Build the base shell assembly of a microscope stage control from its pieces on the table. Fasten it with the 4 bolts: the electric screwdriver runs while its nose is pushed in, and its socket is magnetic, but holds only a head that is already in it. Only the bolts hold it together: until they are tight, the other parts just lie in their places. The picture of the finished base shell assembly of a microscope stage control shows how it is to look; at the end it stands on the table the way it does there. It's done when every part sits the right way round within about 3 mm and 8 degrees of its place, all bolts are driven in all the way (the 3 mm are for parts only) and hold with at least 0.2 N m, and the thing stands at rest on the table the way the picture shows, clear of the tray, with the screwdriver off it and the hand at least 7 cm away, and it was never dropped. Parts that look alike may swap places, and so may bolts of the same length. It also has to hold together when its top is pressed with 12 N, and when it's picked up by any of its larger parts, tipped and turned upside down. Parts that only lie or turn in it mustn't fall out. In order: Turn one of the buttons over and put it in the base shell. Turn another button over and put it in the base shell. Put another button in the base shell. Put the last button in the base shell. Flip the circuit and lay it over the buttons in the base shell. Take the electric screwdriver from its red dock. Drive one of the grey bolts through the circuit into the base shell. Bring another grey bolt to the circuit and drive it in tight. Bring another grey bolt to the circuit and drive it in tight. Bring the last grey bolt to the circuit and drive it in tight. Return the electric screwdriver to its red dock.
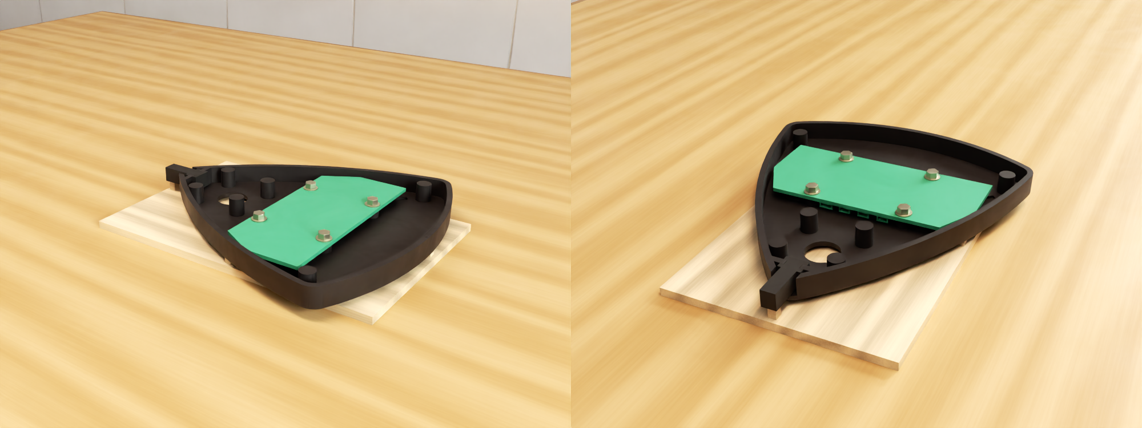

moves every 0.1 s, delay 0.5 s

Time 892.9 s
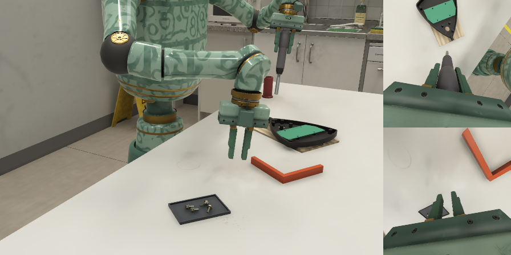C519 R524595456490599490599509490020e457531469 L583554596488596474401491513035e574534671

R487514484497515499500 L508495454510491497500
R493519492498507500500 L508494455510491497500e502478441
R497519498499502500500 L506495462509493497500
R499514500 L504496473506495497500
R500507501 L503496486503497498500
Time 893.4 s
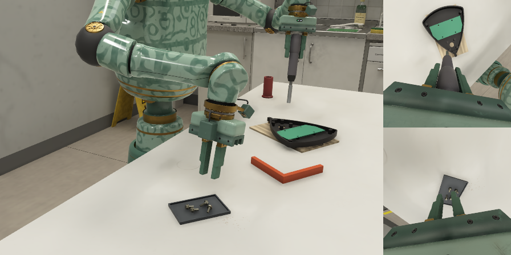C519 R506596436486598487574502433020e448527467 L586553570495599489400496503035e585527641

hold
hold
hold
hold
hold
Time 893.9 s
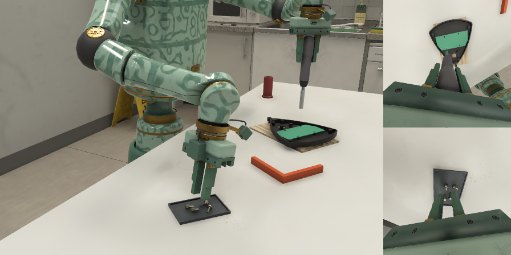C519 R503604433485598486567500425020e449530469 L589552551499600504400500490035e584519620

hold
hold
hold
hold
hold
hold
L499499500
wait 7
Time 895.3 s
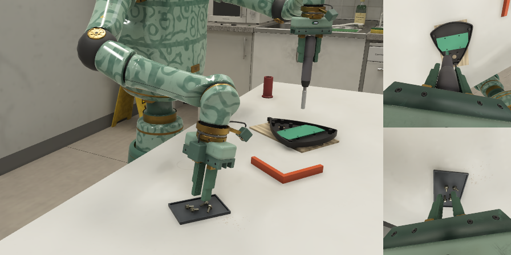C519 R503605433485598486567500426020e449530469 L589552550500600505401500489035e584518618

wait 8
R499500500499501501500
R499500500498503502500
R500501500497506503500
R500502500496509505500
R499502500496510507500
R499502500495510507500
R502500500496508505500e514515510
R500500500497505504500e510526518
R496502501499503502500e504522515
hold
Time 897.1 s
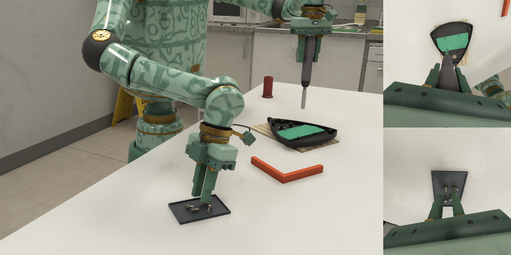C519 R503606433477596483558500419020e454532470 L589552550500600505401501489035e584518618

hold
hold
hold
R500500501499500500489
R500501501
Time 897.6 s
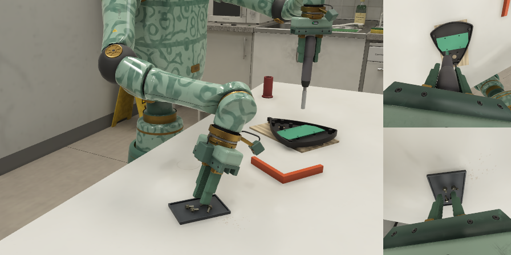C519 R502606433468593482549500413020e458540475 L589552550500600505401500489035e584518618

R500503501
R500503500
R500503500
R500503500
R500503500
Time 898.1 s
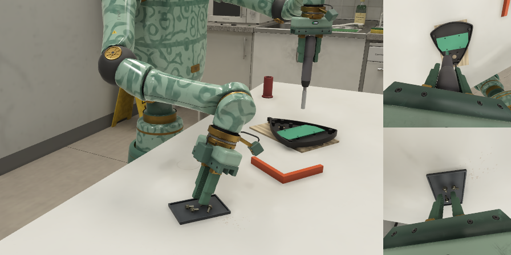C519 R502607433468593481549500413009e458541475 L589552550500600505401500489035e584518618

R499503501
R499503501
R499503500
R500499500
hold
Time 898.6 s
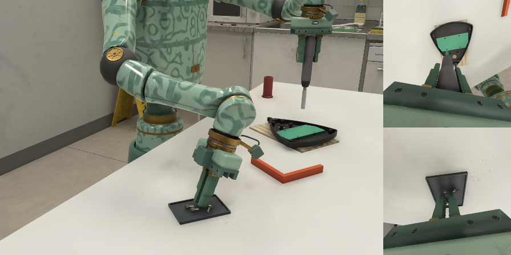C519 R503609433468593482549500413009e459541476 L589552550500600505401500489035e584518618

hold
hold
hold
R499500500
R499500500500500500492
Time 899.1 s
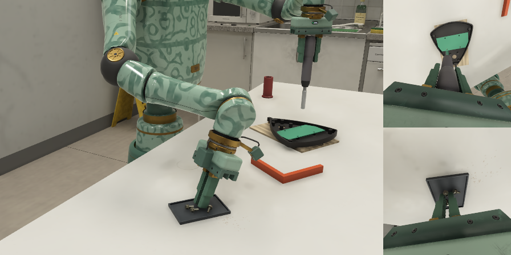C519 R503609433468593482549500413009e459542476 L589552550500600505401500489035e584518618

hold
hold
hold
hold
hold
hold
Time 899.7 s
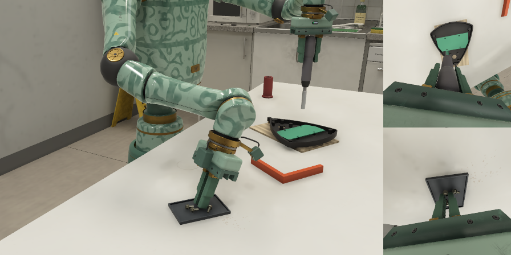C519 R502609433468593482549500413004e459542476 L589552550500600505401500489035e584518618

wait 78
R500496500
R500491501
R501484502502498500500 L499499500
R503478505504495499500
R509480511508489497500
R515487519514481496500
R521493526518474494500
